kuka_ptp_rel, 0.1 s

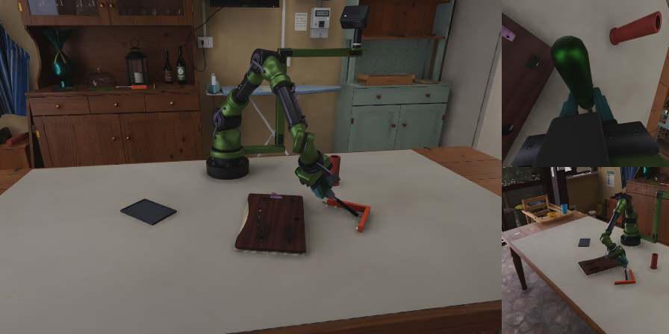R joints -31 41 -14 92 22 84 119, 359 264 68, -37 45 -81, -40 71 58, 32. Camera 1257 -93 507, -92 14 -36, 15 99 0

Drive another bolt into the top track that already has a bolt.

PTP_REL {A1 -0.62, A2 -0.55, A3 -0.37, A4 0.27, A5 -0.50, A6 -0.63, A7 0.32}
GRIP(22.5)
